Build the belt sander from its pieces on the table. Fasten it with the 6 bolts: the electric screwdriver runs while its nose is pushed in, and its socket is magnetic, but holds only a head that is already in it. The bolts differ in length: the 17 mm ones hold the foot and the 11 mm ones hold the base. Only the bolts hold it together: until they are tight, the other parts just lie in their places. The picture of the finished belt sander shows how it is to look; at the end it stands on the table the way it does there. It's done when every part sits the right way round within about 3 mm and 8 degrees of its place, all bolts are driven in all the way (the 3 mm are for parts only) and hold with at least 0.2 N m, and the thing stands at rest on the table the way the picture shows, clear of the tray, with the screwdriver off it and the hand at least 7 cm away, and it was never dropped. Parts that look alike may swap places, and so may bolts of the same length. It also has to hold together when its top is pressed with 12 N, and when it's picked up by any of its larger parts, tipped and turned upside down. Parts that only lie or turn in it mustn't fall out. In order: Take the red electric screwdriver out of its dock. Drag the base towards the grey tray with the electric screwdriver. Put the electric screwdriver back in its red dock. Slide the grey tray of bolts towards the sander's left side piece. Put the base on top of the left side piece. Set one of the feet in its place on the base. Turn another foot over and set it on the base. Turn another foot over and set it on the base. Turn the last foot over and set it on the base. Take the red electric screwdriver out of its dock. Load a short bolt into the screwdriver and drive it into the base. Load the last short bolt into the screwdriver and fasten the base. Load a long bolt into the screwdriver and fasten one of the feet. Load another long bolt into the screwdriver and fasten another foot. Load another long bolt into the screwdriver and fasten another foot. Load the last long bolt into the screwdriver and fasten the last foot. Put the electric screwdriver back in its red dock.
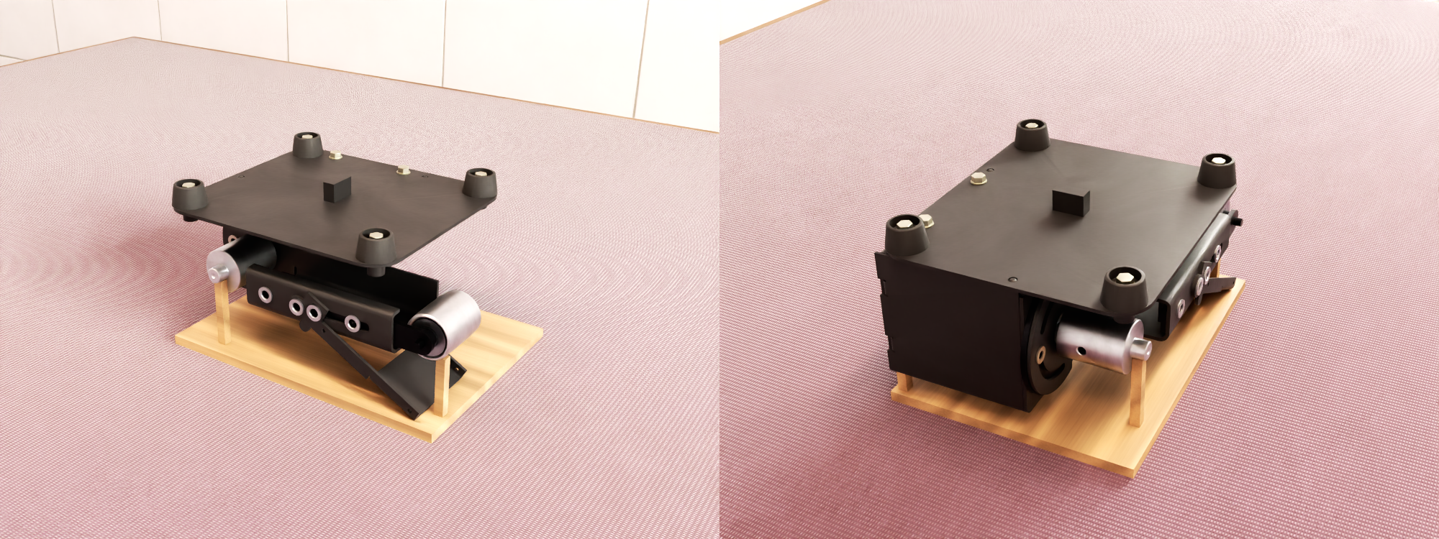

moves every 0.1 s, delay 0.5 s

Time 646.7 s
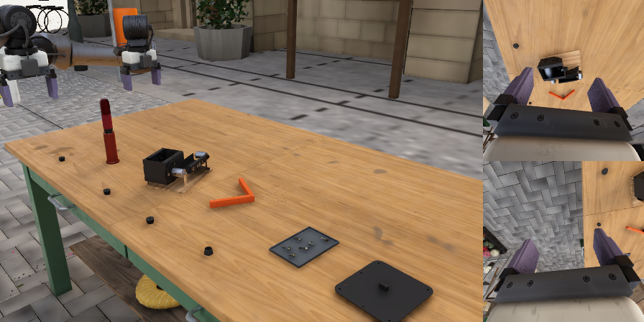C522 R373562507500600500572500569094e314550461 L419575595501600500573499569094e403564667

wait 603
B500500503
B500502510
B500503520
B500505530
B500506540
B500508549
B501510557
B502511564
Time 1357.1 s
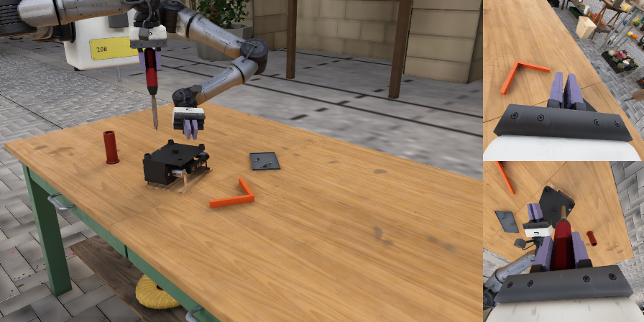C522 R432557557500600499406499467030e354517531 L463604562519534408406478473010e514561656

R500503500 L527511523515481532500
R500502500 L527513523516480531500
R500501500 L528512521517478529500e507482516
L529512521517477527500
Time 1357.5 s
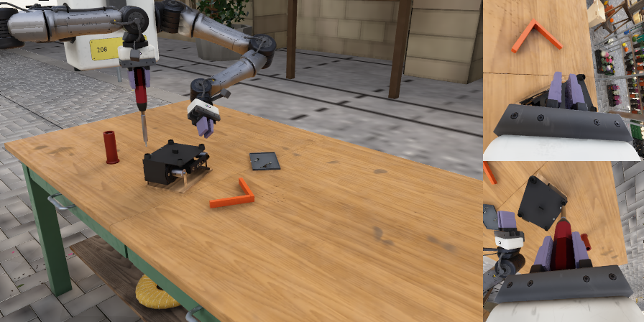C522 R425568560500600500407500462030e350523530 L474609575511556418434442452010e520558673

R500500499 L529512520518475525500
L527514520519475524500
L527517521521474522500
L528520521521473520500
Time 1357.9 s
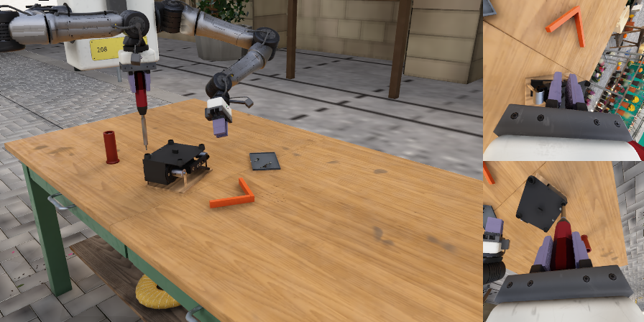C522 R425570560500600500407499462030e350524530 L484614585501574433480435427010e523552682

L528525521521472517500
L526530519520474515500
L518528514516480511500
L510522508510487506500
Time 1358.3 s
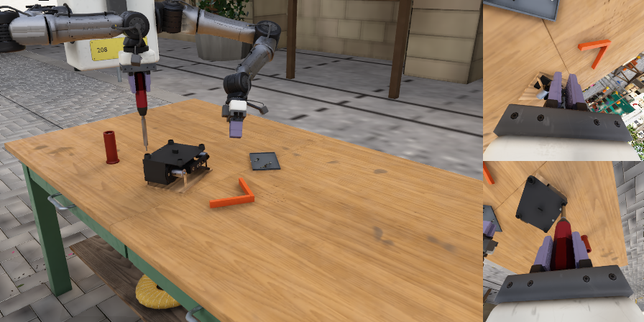C522 R425570560500600500408499462030e350524530 L496619593492588453530457415010e524548686

L504512503505494502500e499502493
hold
hold
L501499499500500500500
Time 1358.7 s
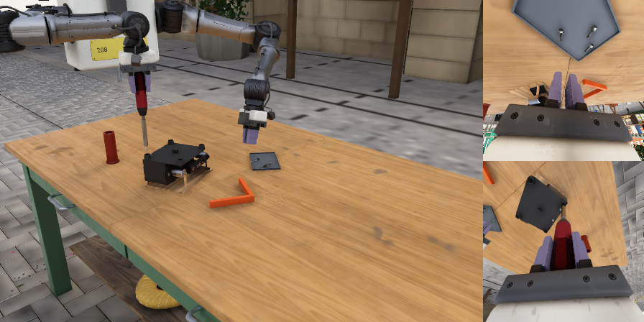C522 R425570560500600500408499462030e350524530 L507630601483595475567492426010e524551685

L500500500
hold
hold
hold
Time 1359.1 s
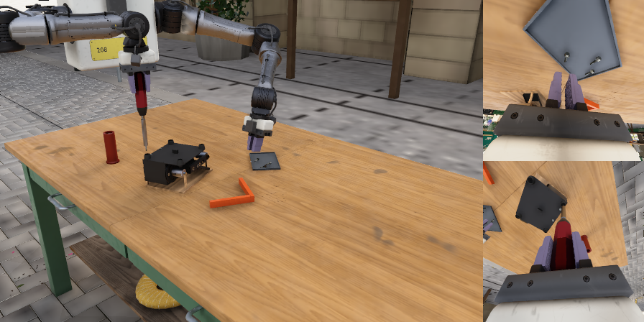C522 R425570560500600500408499462030e350524530 L509634603482596480573500431010e524551683

hold
hold
hold
hold
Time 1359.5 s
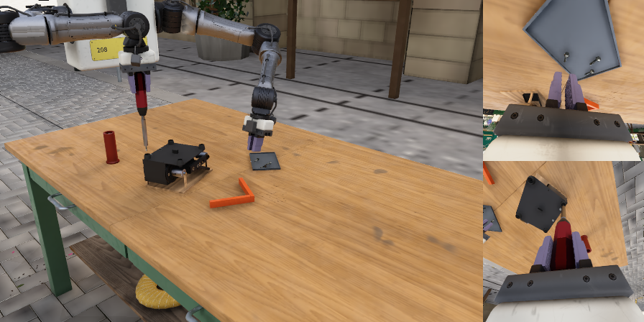C522 R425570560500600500408499462030e350524530 L508634603482596480573500431010e524551683

hold
hold
hold
hold
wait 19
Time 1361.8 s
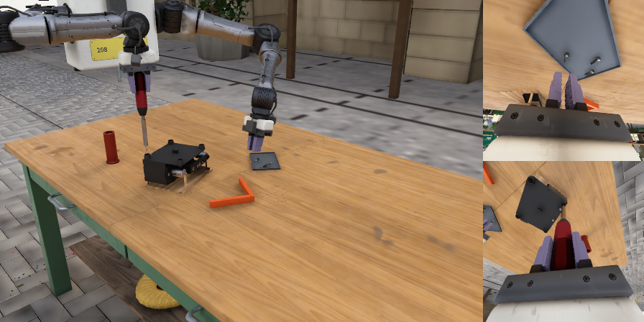C522 R425570560500600500408499462030e350524530 L509634603482596480573500431010e524551683

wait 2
R501501500
R501503500
R501504500
R501503500
R501502500
R501501500
R500501500
R500501500
R500501500
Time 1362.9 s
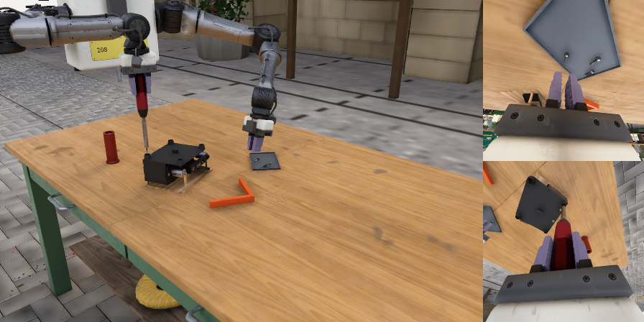C522 R426572560500600500408499462030e351525530 L508634603482596480573500431010e523551683

R500501500
hold
hold
hold
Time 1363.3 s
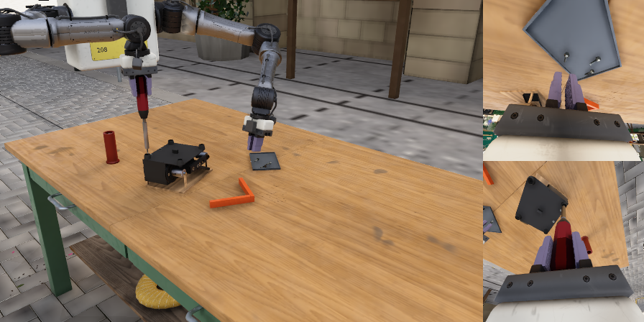C522 R426573560500600500408499462030e351525530 L509634603482596480573500431010e524551683

hold
hold
hold
hold
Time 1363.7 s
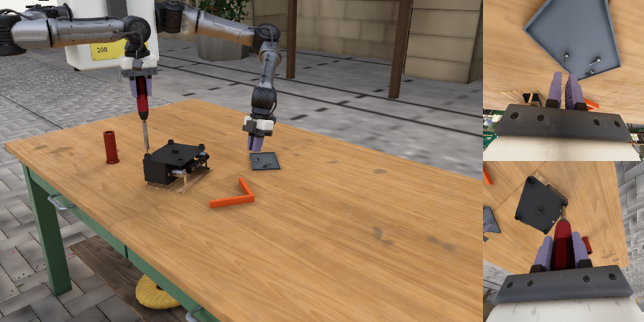C522 R426573560500600500408499462030e351526530 L509634603482596480573500431010e523551683

hold
hold
hold
hold
hold
R499499500
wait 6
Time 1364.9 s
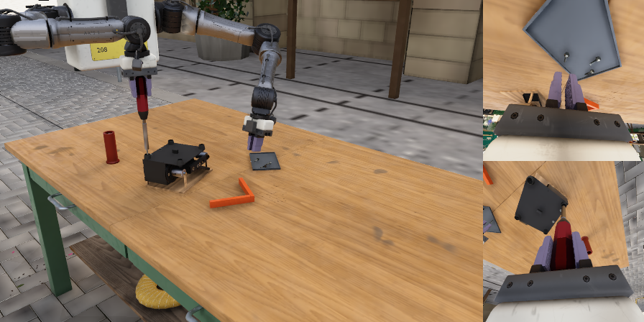C522 R426573560500600500408499462030e351526530 L508634603482596480573500431010e524551683

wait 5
R500500499
R500501499
Re500498500
R500501500
R500501500
R500502500
R500501500
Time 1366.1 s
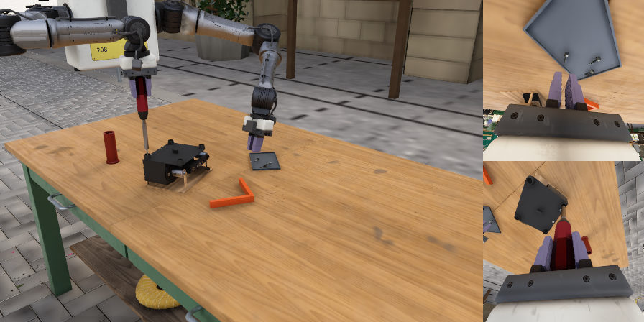C522 R426574560500600500408499462030e350526530 L509634603482596480573500431010e523551683

R500501499
R500501499
R501501500
hold
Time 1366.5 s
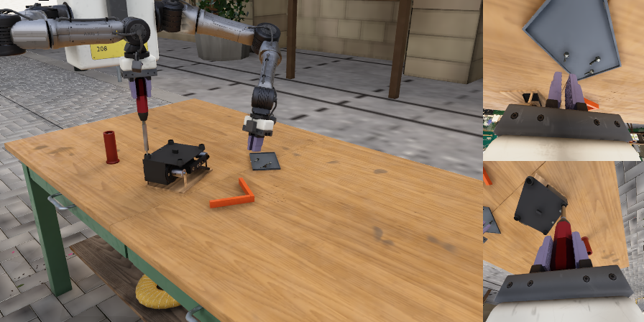C522 R426574560500600500408499462030e350526530 L509634603482596480573500431010e523551683

R501501501
hold
R500501500
hold
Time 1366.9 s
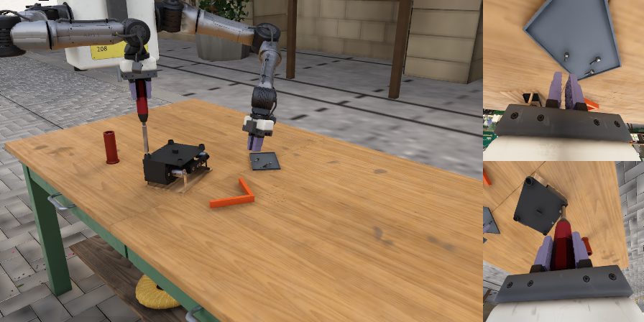C522 R426575560500600500408499462030e350526530 L509634603482596480573500431010e523551683

hold
hold
hold
hold
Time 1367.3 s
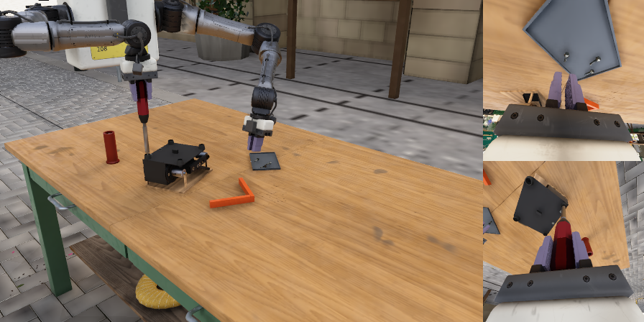C522 R426576560500600500408499462030e351527530 L509634603482596480573500431010e523551683

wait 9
R500500500
hold
hold
R500499499
hold
hold
hold
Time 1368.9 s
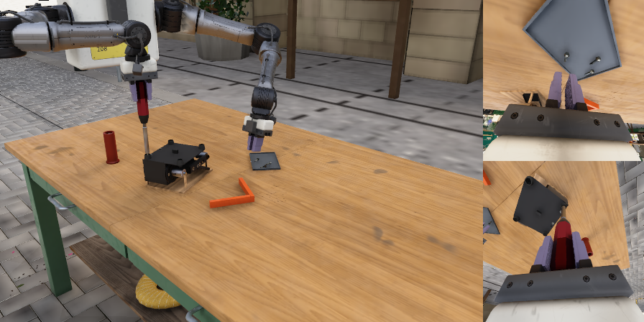C522 R426576560500600500408499462030e351527530 L509634603482596480573500431010e523551683

hold
R500500500
hold
hold
R501499500
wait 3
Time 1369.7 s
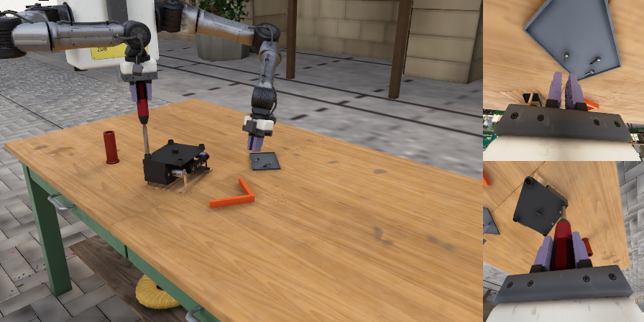C522 R426577560500600500408499462030e351527530 L509634603482596480573500431010e523551683

hold
hold
hold
hold
hold
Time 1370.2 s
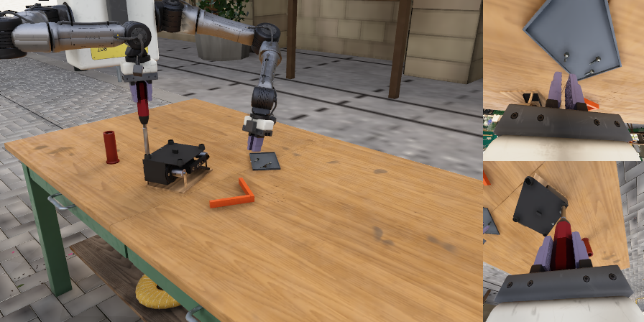C522 R426577560499600500408499462030e351527530 L508634603482596480573500431010e523551683

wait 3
R499500499
R499501499
R500502500
R500503500
R500505500
R500505500 L500500500
hold
R500504500
hold
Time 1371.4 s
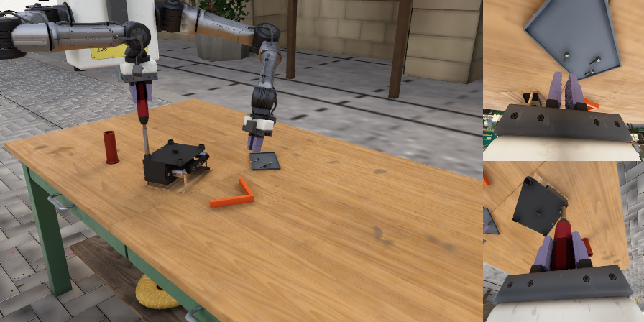C522 R426577560499600500408499462030e351527530 L509634603482596480573500431010e523551683

R500505500
hold
hold
hold
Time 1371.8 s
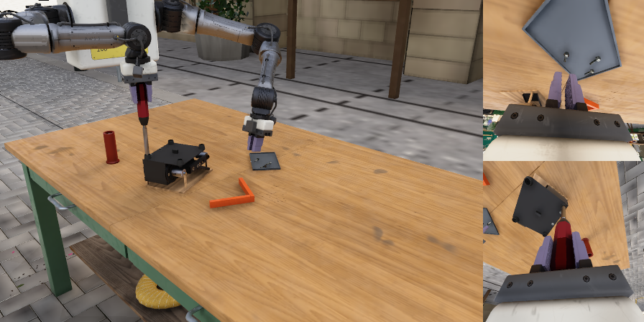C522 R426578560499600500408499462030e351528530 L509634603482596480573500431010e523551683

hold
R500504500
hold
R499504500
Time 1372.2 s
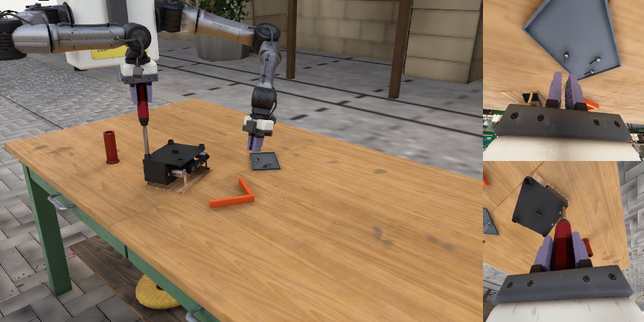C522 R426578560499600500408499462030e351528530 L509634603482596480573500431010e523551683

hold
R500504500
hold
R500504500
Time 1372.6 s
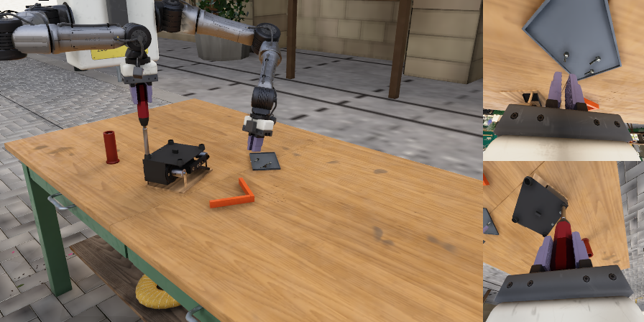C522 R426578560499600500408499462030e351528530 L509634603482596480573500431010e523551683

hold
R499505500
hold
R500504501
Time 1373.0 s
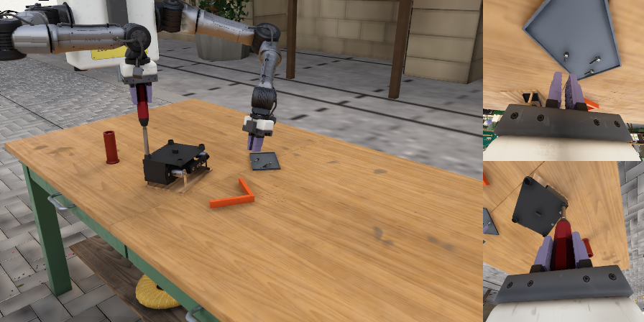C522 R426578560499600500408499462030e351528530 L509634603482596480573500431010e523551683

hold
R500504500
hold
R500505500
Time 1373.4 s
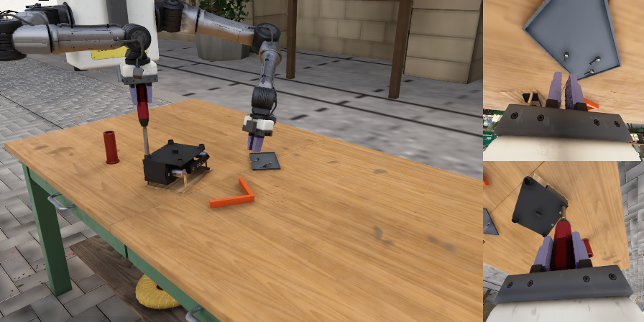C522 R426579560499600500408500462030e350528530 L509634603482596480573500431010e523551683

hold
hold
hold
hold
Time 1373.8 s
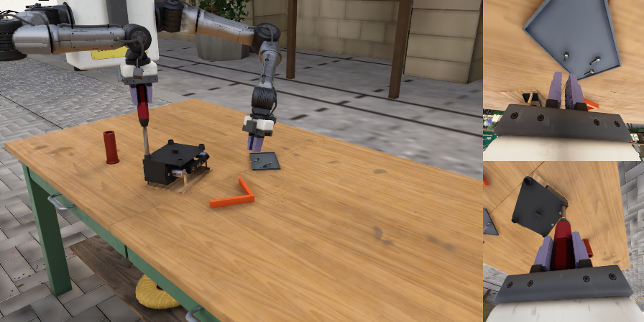C522 R426579560499600500408499462030e351528530 L509634603482596480573500431010e523551683

hold
hold
hold
hold
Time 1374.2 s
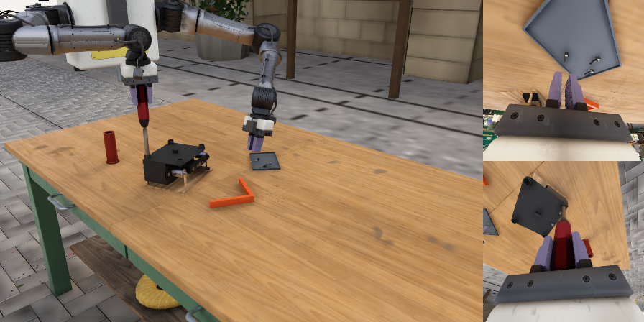C522 R426579560499600500408499462030e351528530 L509634603482596480573500431010e523551683

hold
hold
hold
hold
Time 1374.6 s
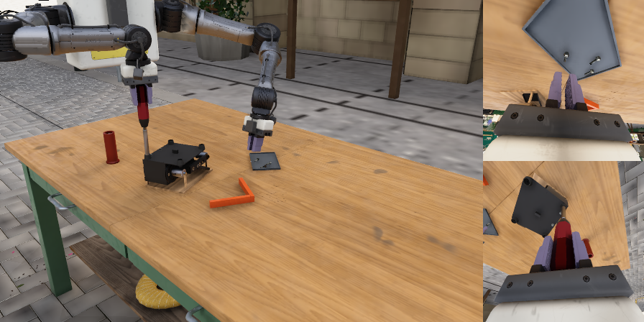C522 R426579560499600500408499462030e351528530 L509634603482596480573500431010e523551683

hold
hold
hold
hold
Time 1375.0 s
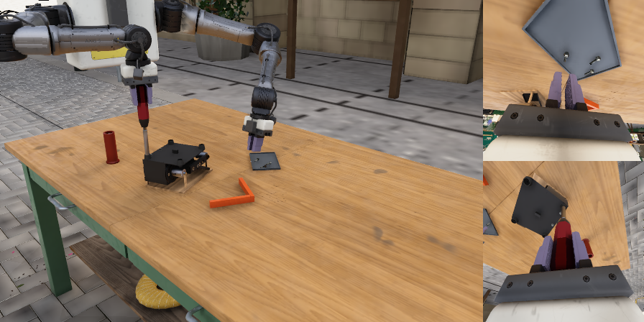C522 R426579560499600500408499462030e351529530 L509634603482596480573500431010e523551683

hold
hold
hold
hold
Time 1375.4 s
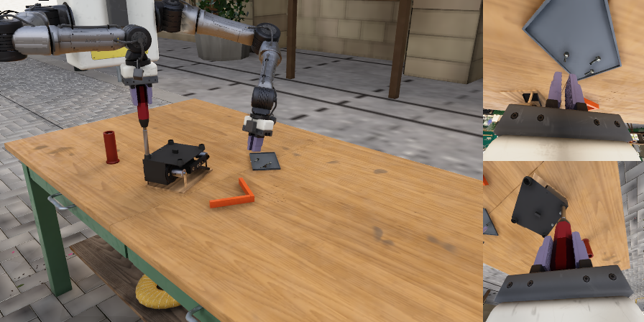C522 R426579560499600500408499462030e351529530 L509634603482596480573500431010e523551683

R500502500
R500501500
R500498500
R500496500
R500491500
R500485500
R500482499
R500485500
R500490500
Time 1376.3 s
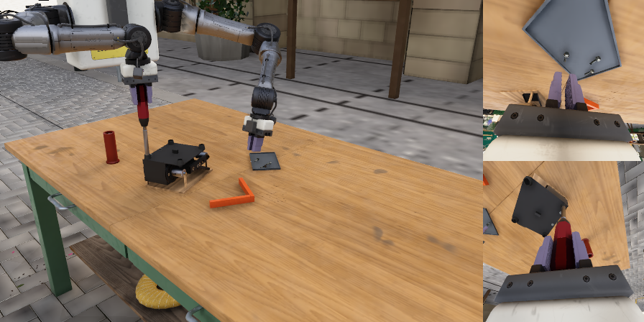C522 R426579560499600500408499462030e351528530 L509634603482596480573500431010e523551683

R500495500
hold
R500499500
hold
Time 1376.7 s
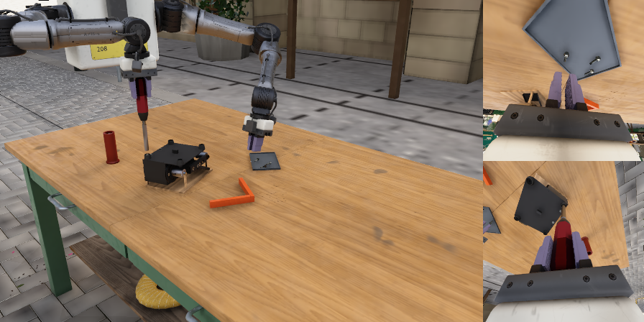C522 R426573560500600500408499462030e350525530 L509634603482596480573500431010e523551683

hold
hold
hold
hold
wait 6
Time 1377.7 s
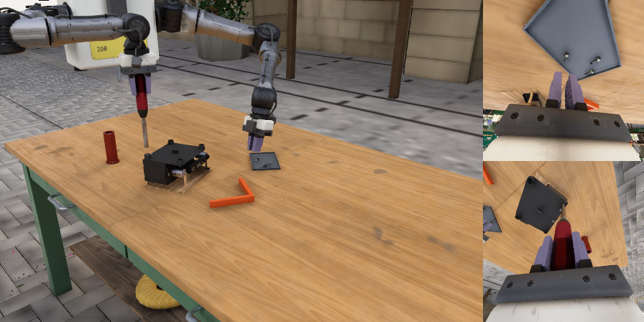C522 R426572560500600500408499462030e350525530 L509634603482596480573500431010e523551683

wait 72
L500503500
L500507500
L500513500
L500518499
L500517499
L499513499
L500508500
L500505501
hold
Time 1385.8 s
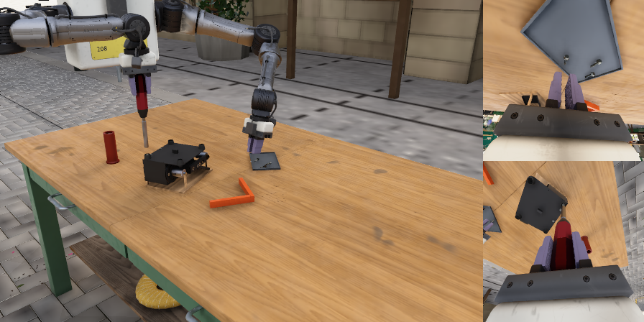C522 R426572560500600500408499462030e350525530 L508638603482596480573500431010e523553682

L500502500
L500501500
L500501500
hold
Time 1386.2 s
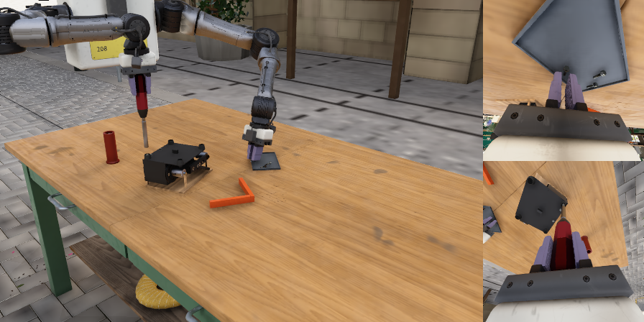C522 R426572560500600500408499462030e350525530 L508643603482596480573500431010e522556681

hold
L500500500
hold
hold
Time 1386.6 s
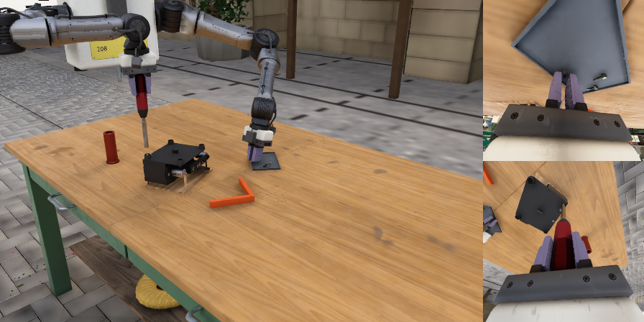C522 R426572560500600500408499462030e350525530 L508644603482596480573500431010e522556681

hold
hold
hold
hold
hold
hold
hold
L500500500500500500489
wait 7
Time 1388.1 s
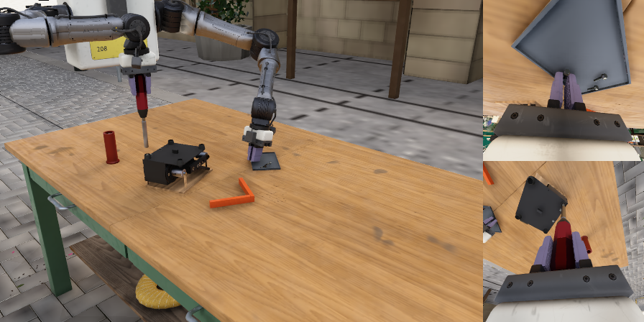C522 R426572560500600500408499462030e350525530 L508644603482596480573500431003e522556681

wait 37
R501498499 L500499500
R507491496500502500500 L500495500
R515483493500505500500 L500488499
R525472488500509500500 L500477497498504499500
R532464483500513500500 L497468495495509498500
R536460480500516499500e528476509 L490462489489519496500e505483508
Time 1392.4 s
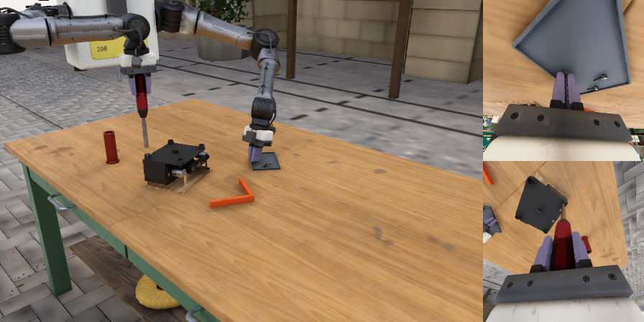C522 R426572560500600500408499462030e350525530 L508644603482596480573500431003e522556681

R537460480500517499500 L483461483484528494500
R538460480499518500500 L478465477481533492500
R538461481499518500500 L476471475480535490500
R538469483499516499500 L476477475479535488500
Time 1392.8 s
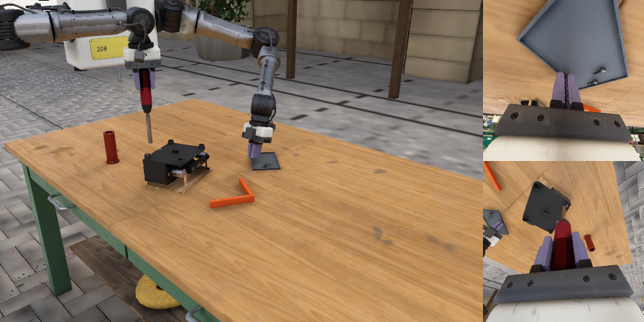C522 R433564557499600500404499470030e358520532 L508637602482596479570498429003e523552683

R535480484500514499500 L476481476478534486500e500497493
R526495488500510500500 L477484476478533485500
R515505493499505500500 L477485476477532483500
R506509497499502500500 L478486476477531481500
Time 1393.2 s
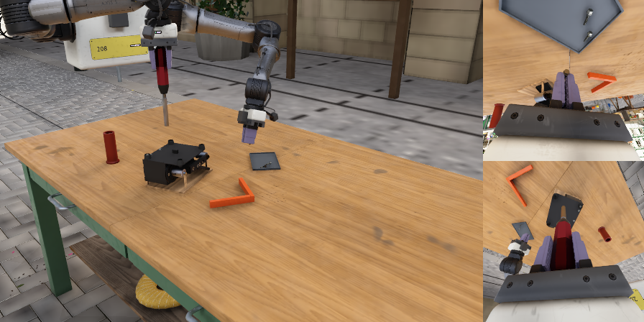C522 R448548549499600500400499495030e371511537 L501623595480592465536474411003e524548684

R501507499 L478487476477530480500
R501504500 L478487475477529478500
R501502500 L478487475477527477500
L478488474477526476500
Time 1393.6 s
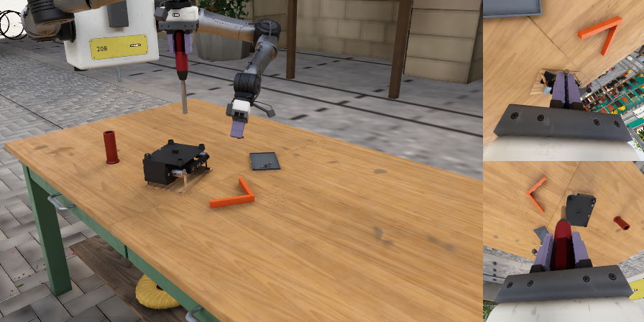C522 R461541543499600500401499512030e381509542 L492615585477583449484445418003e524547681

L478489473477525475500
L477488470477523473500
L476488468476521472500
L475489464477519471500
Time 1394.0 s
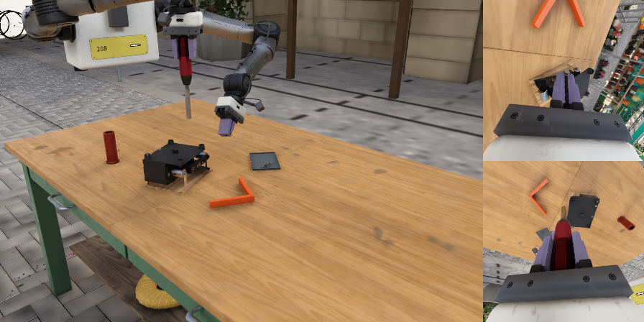C522 R462544543500600500401500513030e382510542 L483610575475571434437436455003e523549675

L476491462479517472500
L481492465484512479500
L488495471489508487500
L494498482494503494500
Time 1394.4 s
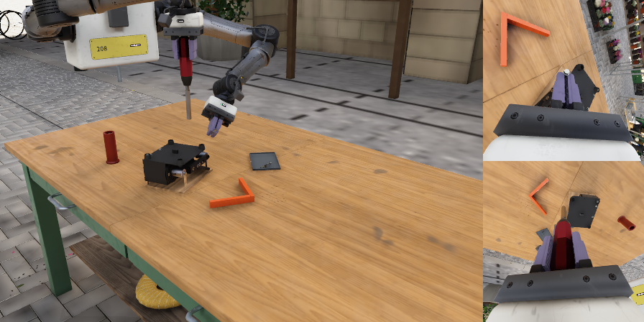C522 R462544543499600500401500513030e382510542 L475606565474559423411454495003e521552669

L497499490498501498500
L499500495
hold
hold
